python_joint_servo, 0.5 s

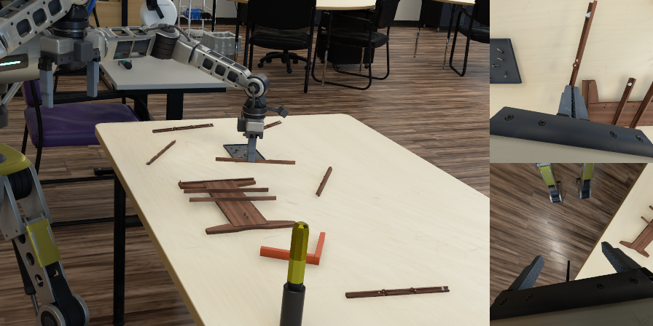R joints 102 13 -66 100 -73 114 -92, 341 -10 1110, -1 -1 -100, -11 99 -1, 110. L joints 86 87 -107 67 -81 71 19, 328 637 821, 0 0 -100, 66 -75 0, 3. Torso joints 378. Base. Camera 1407 -870 1481, -55 76 -34, 79 61 7
right.servo_j([1.772, 0.219, -1.147, 1.740, -1.273, 1.988, -1.613])
right.gripper.move(0.110)
left.servo_j([1.504, 1.525, -1.872, 1.171, -1.420, 1.233, 0.338])
left.gripper.move(0.003)
torso.move(0.378)
base.move(0.000, 0.000, 0.000)

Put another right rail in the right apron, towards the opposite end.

right.servo_j([1.776, 0.174, -1.153, 1.703, -1.286, 1.984, -1.649])
left.servo_j([1.491, 1.593, -1.863, 1.192, -1.422, 1.226, 0.330])
left.gripper.move(0.000)
base.move(0.040, 0.006, 0.293)
